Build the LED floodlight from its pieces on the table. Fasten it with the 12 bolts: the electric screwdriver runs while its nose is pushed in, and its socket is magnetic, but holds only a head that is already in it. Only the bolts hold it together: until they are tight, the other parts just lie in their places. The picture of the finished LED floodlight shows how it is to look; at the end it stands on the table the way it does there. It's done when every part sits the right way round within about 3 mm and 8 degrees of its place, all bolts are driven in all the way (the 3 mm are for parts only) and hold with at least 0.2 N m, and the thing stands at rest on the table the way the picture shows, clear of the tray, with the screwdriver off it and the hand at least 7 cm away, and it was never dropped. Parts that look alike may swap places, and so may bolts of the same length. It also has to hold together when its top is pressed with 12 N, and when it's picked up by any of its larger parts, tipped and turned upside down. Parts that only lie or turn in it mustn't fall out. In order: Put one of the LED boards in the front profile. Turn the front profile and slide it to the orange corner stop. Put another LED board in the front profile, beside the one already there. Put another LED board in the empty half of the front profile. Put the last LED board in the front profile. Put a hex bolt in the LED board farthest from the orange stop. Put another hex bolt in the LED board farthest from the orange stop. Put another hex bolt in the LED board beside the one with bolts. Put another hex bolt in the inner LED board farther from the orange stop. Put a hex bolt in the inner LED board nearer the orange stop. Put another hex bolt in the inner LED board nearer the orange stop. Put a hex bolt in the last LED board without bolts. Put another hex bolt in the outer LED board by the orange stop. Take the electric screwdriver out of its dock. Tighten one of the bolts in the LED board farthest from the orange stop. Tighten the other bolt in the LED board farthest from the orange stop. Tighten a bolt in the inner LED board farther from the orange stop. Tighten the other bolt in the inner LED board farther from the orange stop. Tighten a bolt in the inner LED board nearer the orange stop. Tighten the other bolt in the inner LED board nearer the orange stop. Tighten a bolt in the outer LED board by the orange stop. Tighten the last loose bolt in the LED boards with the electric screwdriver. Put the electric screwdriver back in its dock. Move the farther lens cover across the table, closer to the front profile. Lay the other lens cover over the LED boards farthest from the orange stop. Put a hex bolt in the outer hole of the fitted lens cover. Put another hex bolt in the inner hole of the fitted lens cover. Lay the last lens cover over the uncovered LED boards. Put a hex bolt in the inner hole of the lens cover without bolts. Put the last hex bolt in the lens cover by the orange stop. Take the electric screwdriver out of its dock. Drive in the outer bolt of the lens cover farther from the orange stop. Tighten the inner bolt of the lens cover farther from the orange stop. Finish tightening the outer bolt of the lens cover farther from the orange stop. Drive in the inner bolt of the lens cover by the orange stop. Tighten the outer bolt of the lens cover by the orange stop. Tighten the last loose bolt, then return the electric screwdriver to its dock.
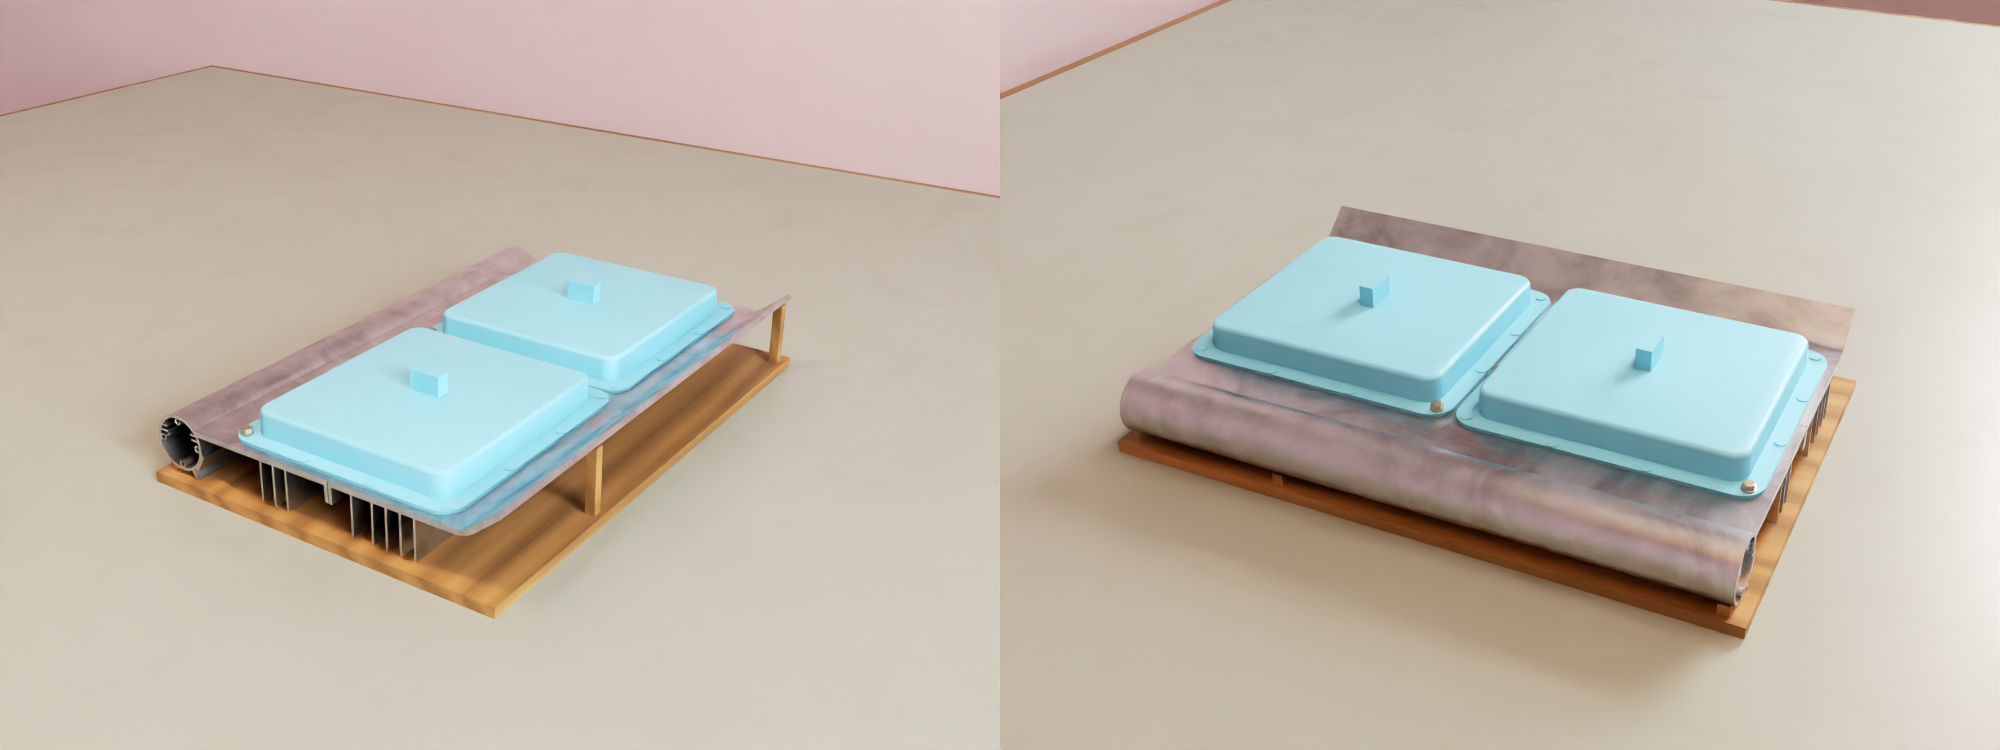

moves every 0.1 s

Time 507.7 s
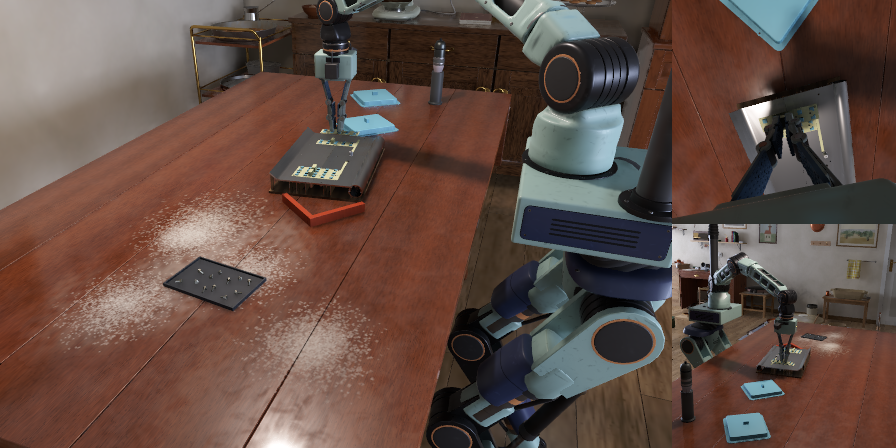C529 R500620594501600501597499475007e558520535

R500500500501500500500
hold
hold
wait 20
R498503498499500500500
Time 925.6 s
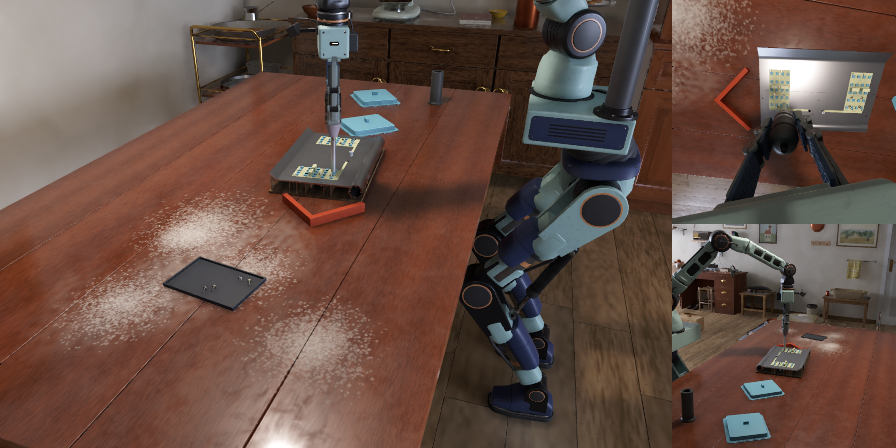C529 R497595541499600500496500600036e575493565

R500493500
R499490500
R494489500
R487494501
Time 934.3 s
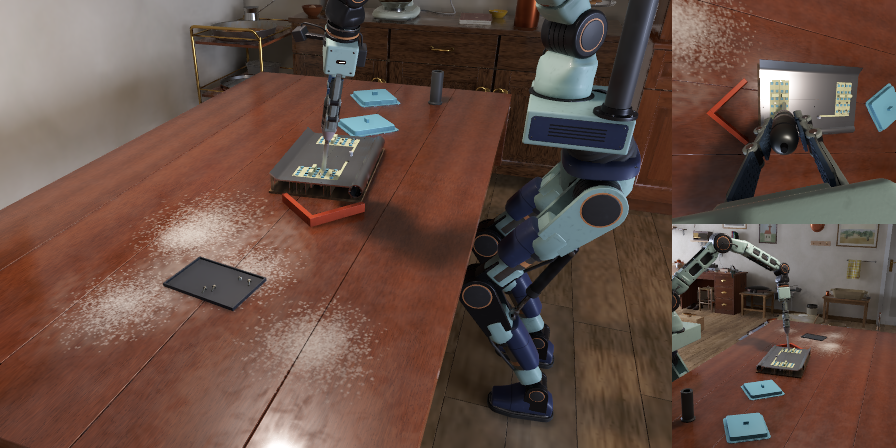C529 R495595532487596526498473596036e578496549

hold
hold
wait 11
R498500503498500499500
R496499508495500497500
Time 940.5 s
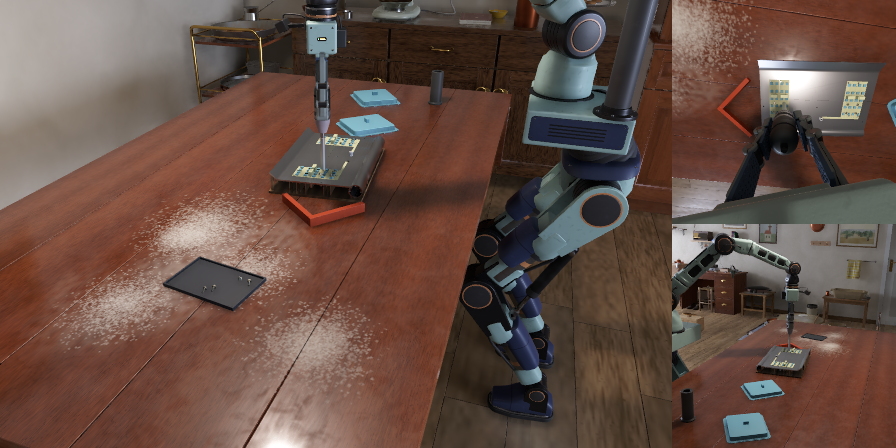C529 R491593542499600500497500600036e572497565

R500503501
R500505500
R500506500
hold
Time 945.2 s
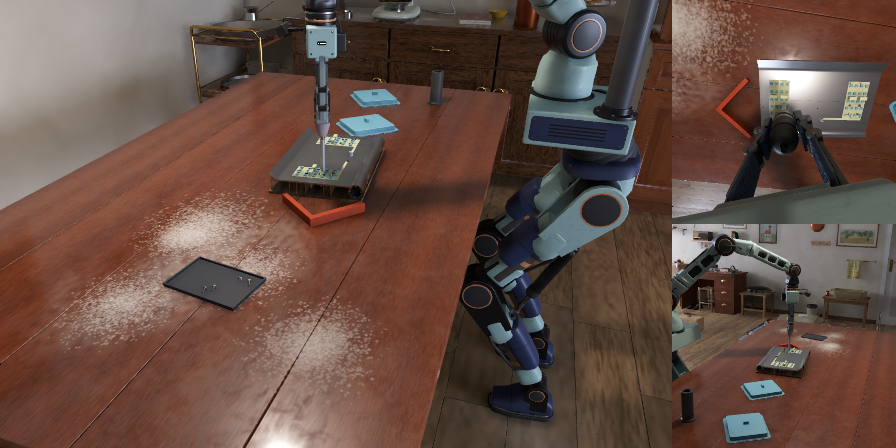C529 R491595542499600500497500600036e571498565

R501498501
R501494501
R501491500
R498488497
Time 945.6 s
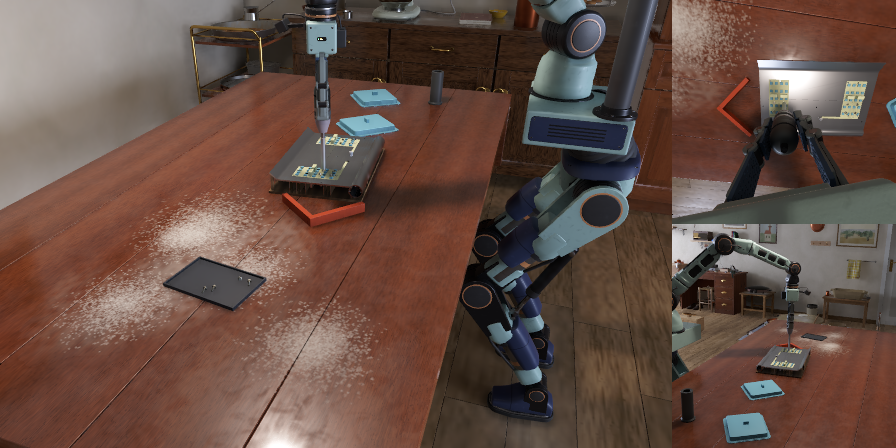C529 R491592542499600500497500600036e572497565

R494492491
R492498487
R493499486
R495498489499499501500
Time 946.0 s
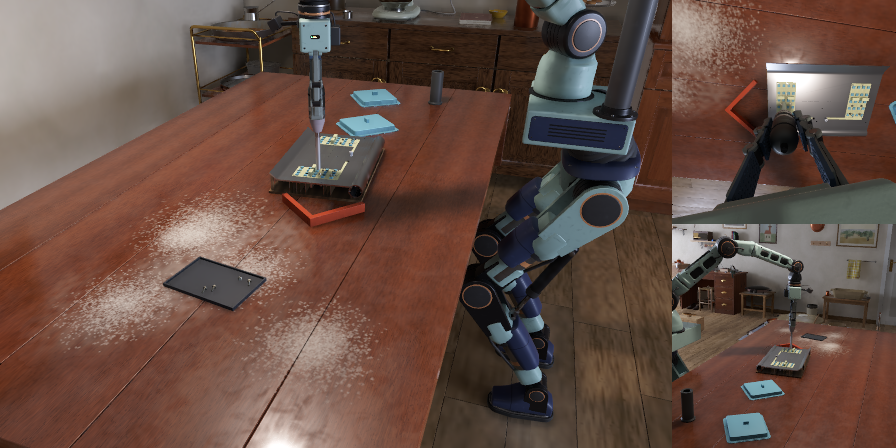C529 R488591537500600501497499600036e569500563

R496498492
R498498496
R499499498
hold
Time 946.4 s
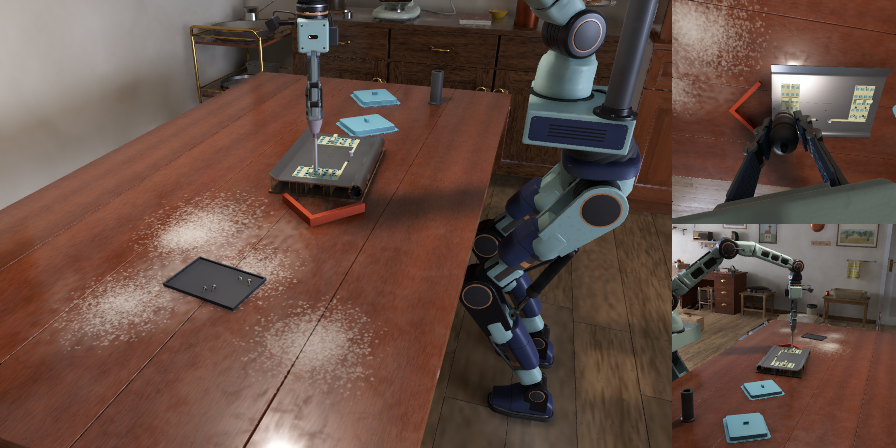C529 R487591535499600500496500600036e569501562

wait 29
R501499500
R504500500
R507501500
R507501501
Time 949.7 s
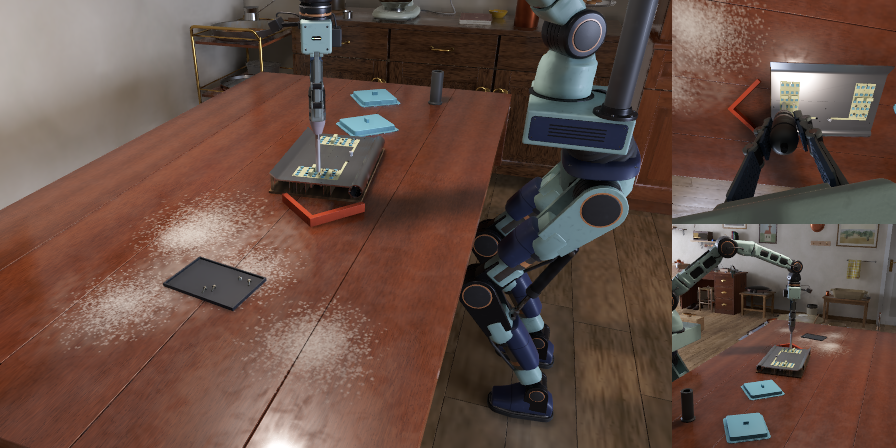C529 R489592535499600500496500600036e570500562

R505500501
hold
hold
hold
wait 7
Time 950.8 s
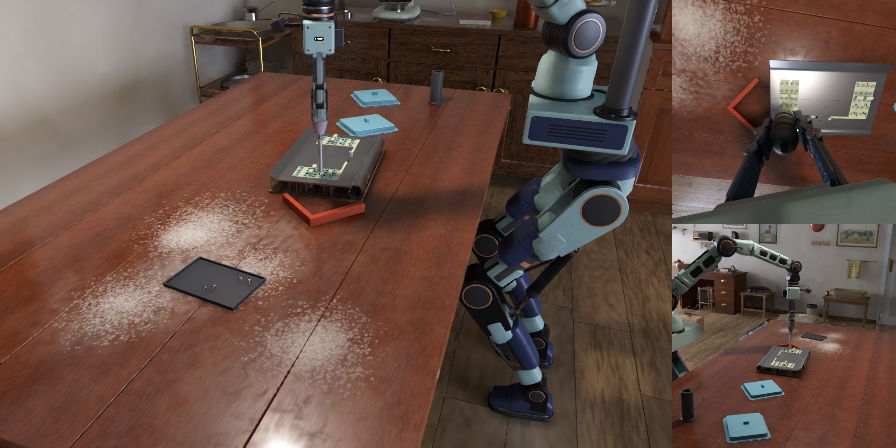C529 R490592536499600500496500600036e570499562

R500499501499501500500
hold
hold
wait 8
R499498500
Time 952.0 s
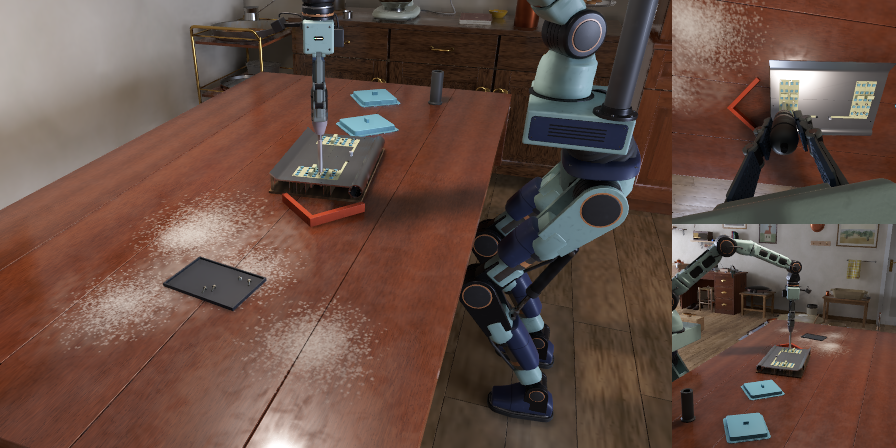C529 R490592536499600499497501600036e571499563

hold
hold
hold
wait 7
R500502500
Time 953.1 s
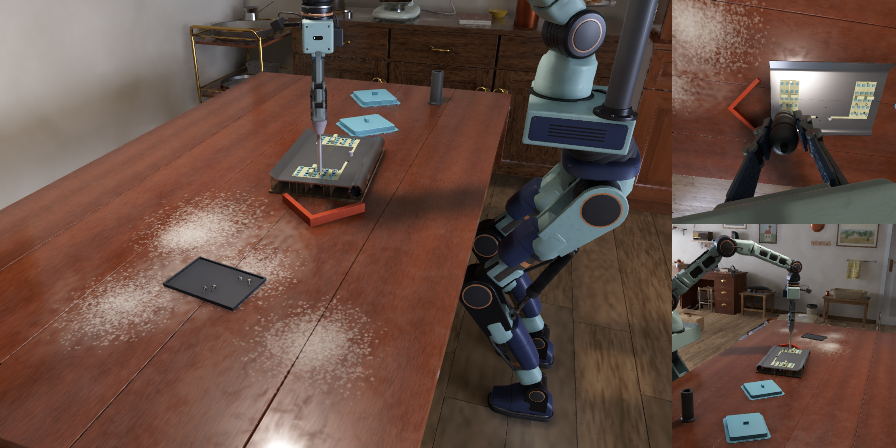C529 R489592536499600499497501600036e570499563

R500504500
R500505500
R500505500
R500506500
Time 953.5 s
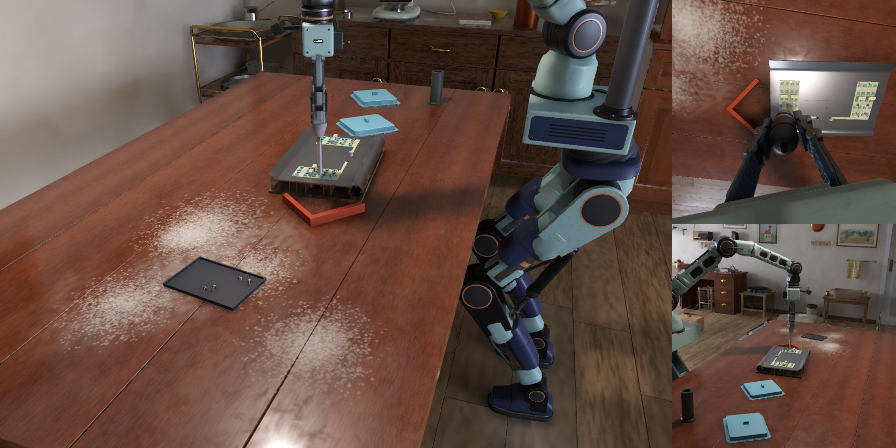C529 R489593536499600499497501600036e570499563

hold
hold
R501504501
R500504500
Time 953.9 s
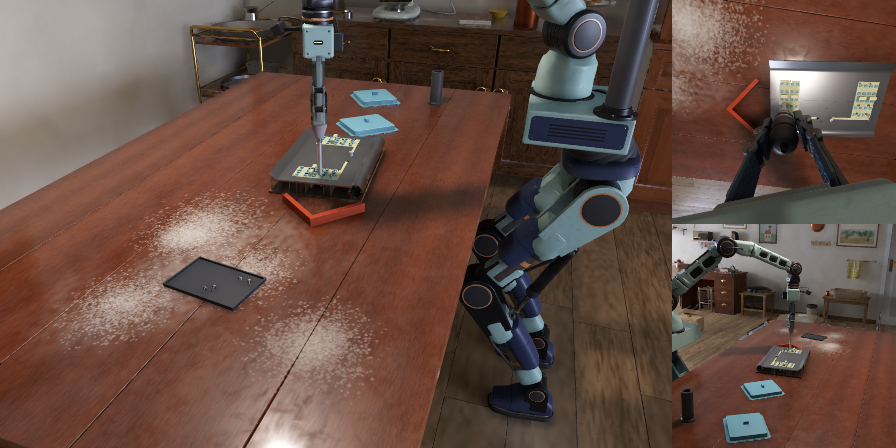C529 R489594536499600499497501600036e570499563

R500504500
hold
R500505500
hold
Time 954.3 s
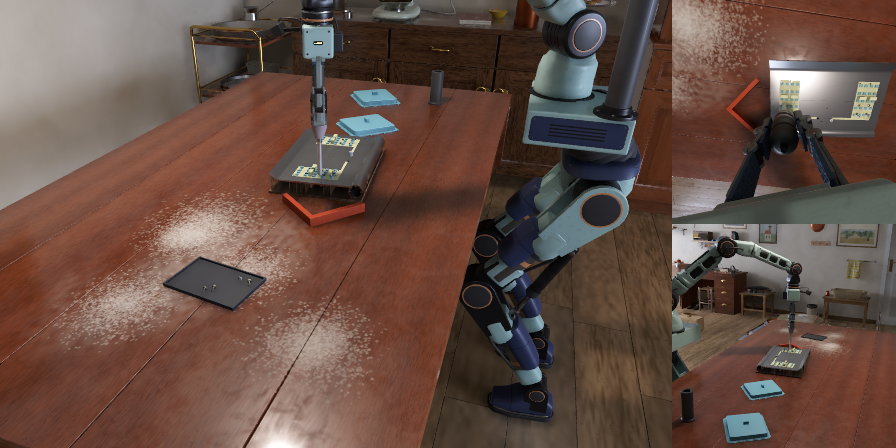C529 R489594536499600499497501600036e570500563

hold
hold
R500505500
hold
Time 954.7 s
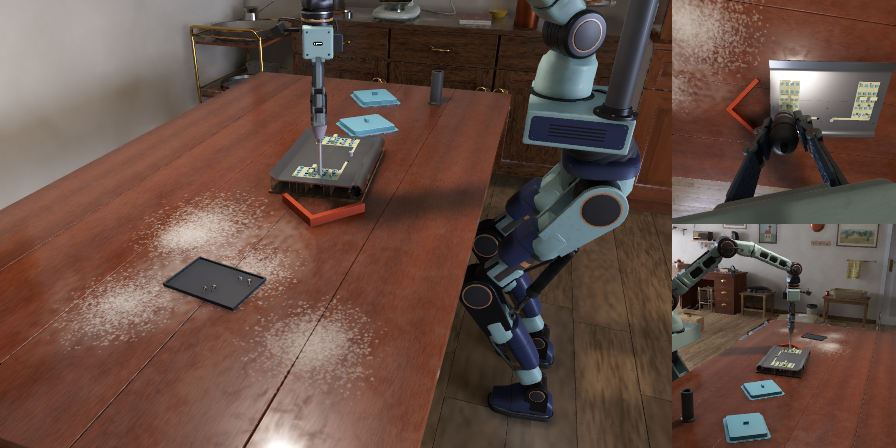C529 R489594536499600499497501600036e570500563

R500505500
hold
R500505500
hold
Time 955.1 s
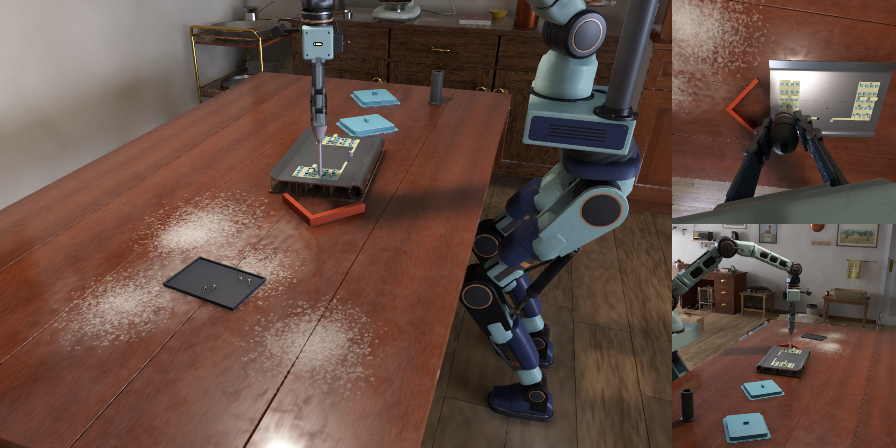C529 R489594536499600499497501600036e569500562

R500505500
hold
R501505500
hold
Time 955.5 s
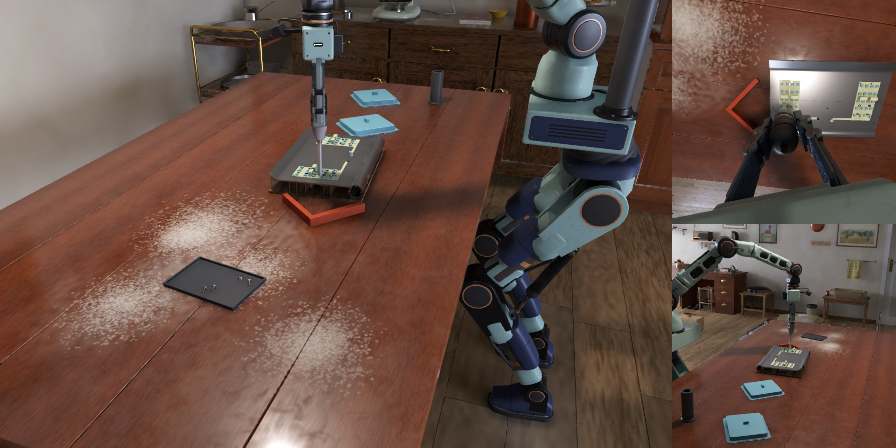C529 R489595536499600499497501600036e570500563

R500505500
hold
hold
hold
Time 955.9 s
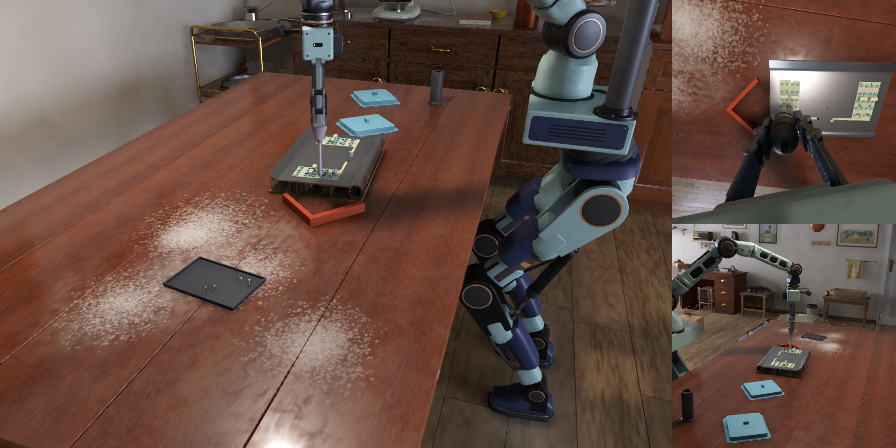C529 R489595536499600499497501600036e569500562

R500506500
hold
R500505500
hold
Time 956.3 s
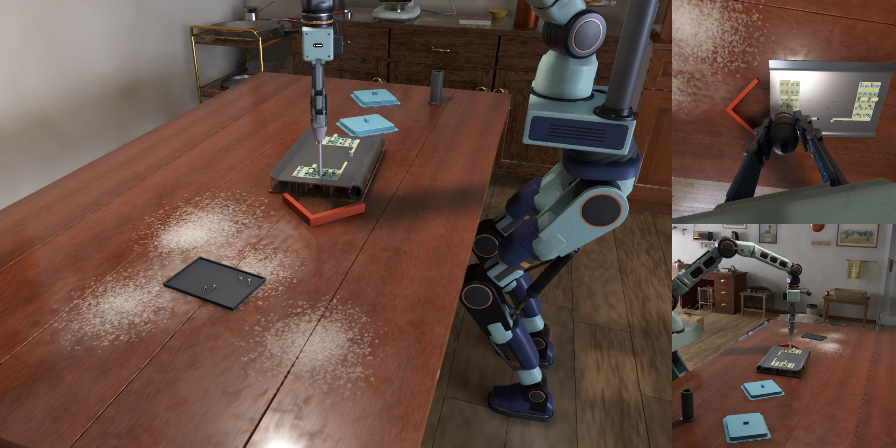C529 R489595536499600499497501600036e569500562

hold
hold
R500505500
hold
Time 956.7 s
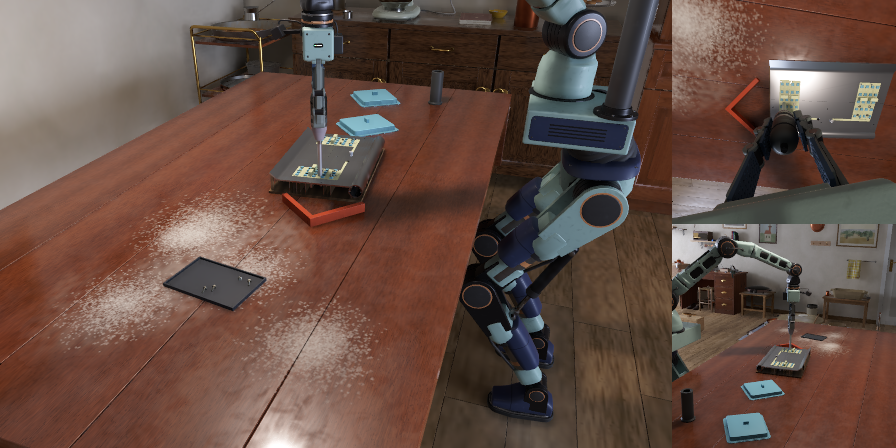C529 R489595536499600499496501600036e569500562

R500505500
hold
R500506500
hold
hold
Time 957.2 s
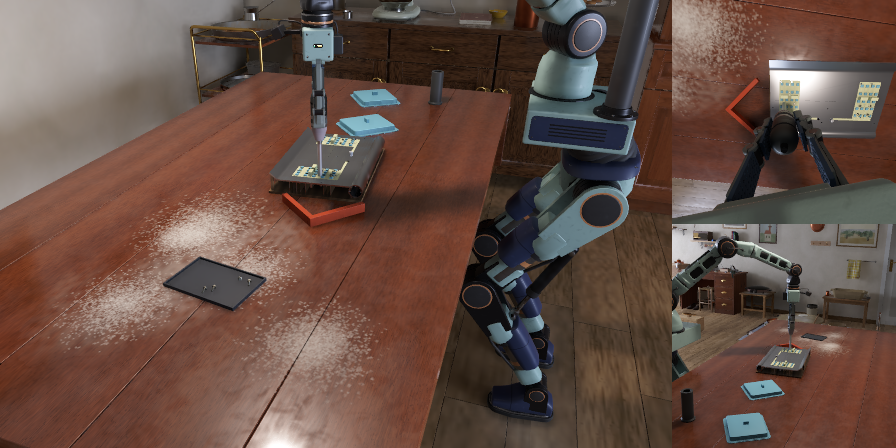C529 R489595536499600499497501600036e569500562

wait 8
R500503500
R500499500
R500495499
R500491499
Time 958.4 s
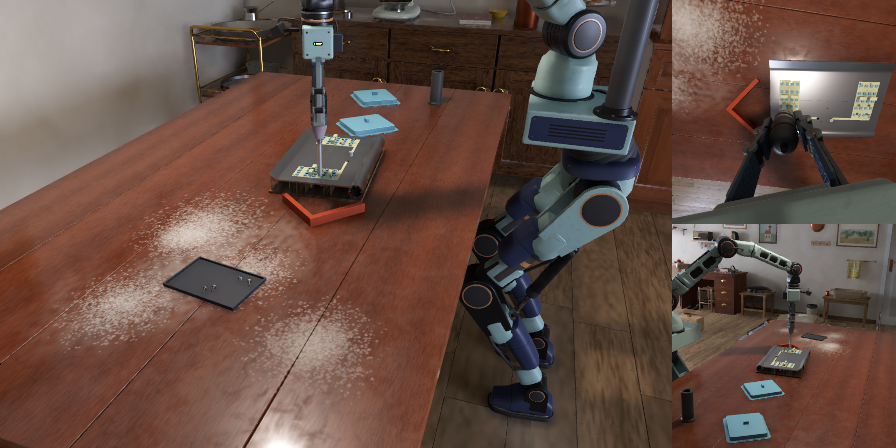C529 R489594536499600499497501600036e570500562

R503489498
R507489496
R509495495501499500500
R508497496
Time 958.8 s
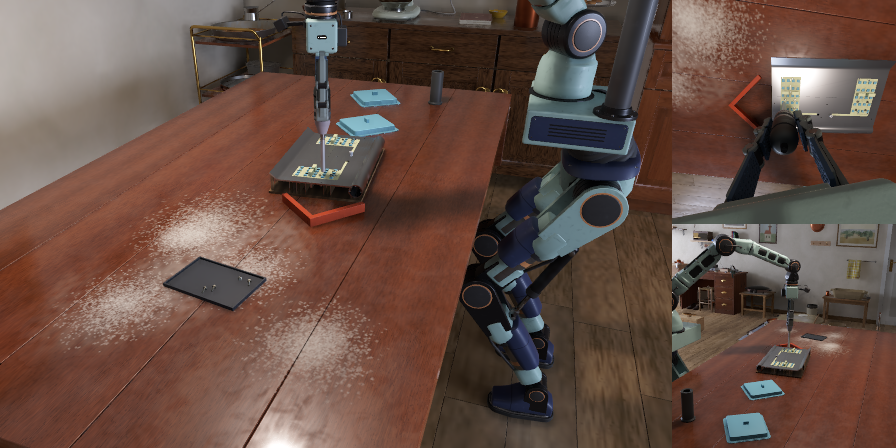C529 R491591534499600500496500600036e572497562

R505497498
hold
hold
hold
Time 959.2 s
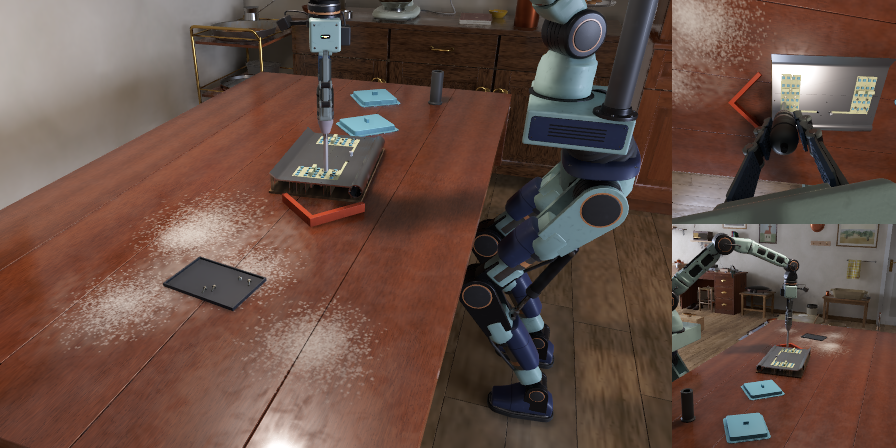C529 R493590534499600500496500600036e573497562

hold
hold
hold
hold
R501499500
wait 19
R504500502498500502500
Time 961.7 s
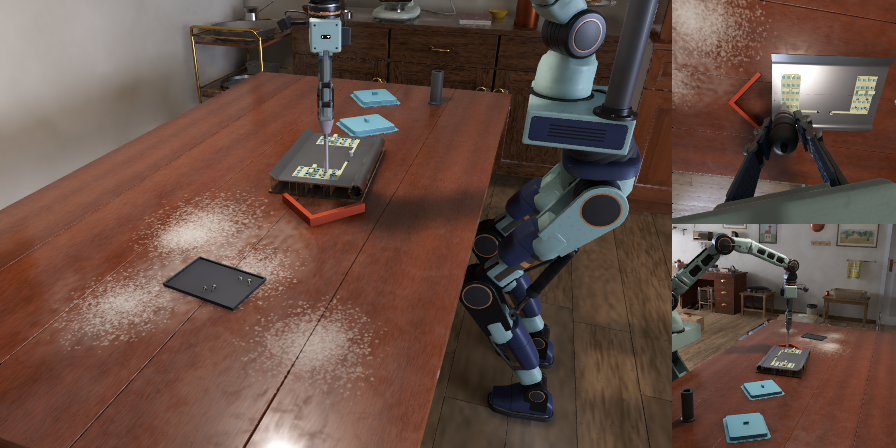C529 R493591534499600500496500600036e573496562

R510501506496500504500
R515501508495501505500
R514501508496501505500
R511502506497500504500
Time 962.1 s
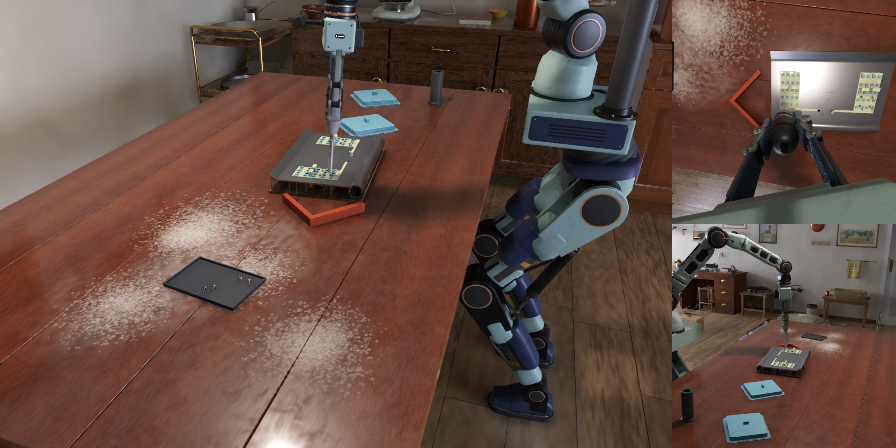C529 R498592536492599494497506600036e581489566

R507501504497500503500
R504500503
R502500501
hold
